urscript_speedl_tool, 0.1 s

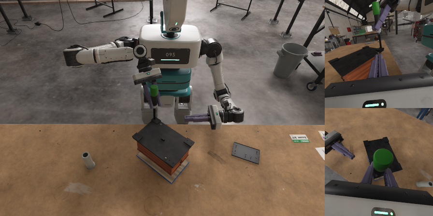R -20 697 685, 28 75 -59, -90 0 -43, 30. L 142 796 685, -99 10 -1, -1 0 100, 2. Base. Camera 1767, 1 72 69, 100 -2 0

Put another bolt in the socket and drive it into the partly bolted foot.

speedl(in_tool([0.005, 0.001, -0.009, 0.00, 0.00, 0.00]), a=5) # right
rq_move(254) # right
speedl(in_tool([0.000, 0.000, 0.000, 0.00, 0.00, 0.00]), a=5) # left
rq_move(255) # left
set_base([0.000, 0.000, 0.00])
